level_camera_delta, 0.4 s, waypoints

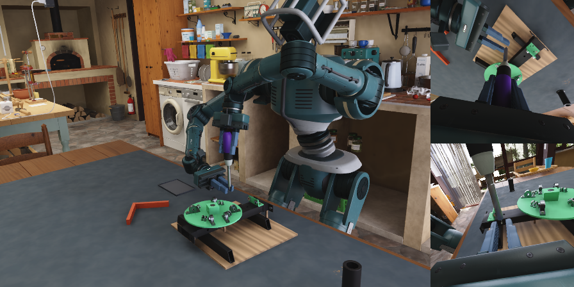R 18 489 1140, 62 19 -76, -77 1 -63, 17. L 22 348 1123, -17 94 -30, 87 0 -50, 29. Base. Camera 584, -1 28 96, 100 5 0

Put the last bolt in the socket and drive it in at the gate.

R485490515 L515485495500500500471 B500500500
